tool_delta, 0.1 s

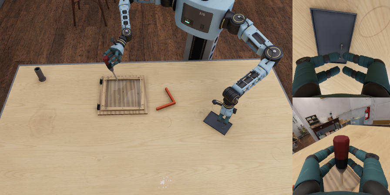R -218 1026 999, -47 25 -85, -81 26 53, 25, tips 19 -20 131, 19 21 130, -19 21 130, -19 -20 131. L 474 1195 708, 11 99 -7, 57 0 82, 5, tips 19 10 109, 19 -11 109, -19 -10 109, -19 10 109. Base. Camera 1995, 1 81 59, 100 -1 0

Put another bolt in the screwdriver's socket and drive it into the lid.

R519527504501507479485t500525489i499461477m499461477r499537479 L495500502500500500501t500500499i500500499m500500500r500500500 B500500500
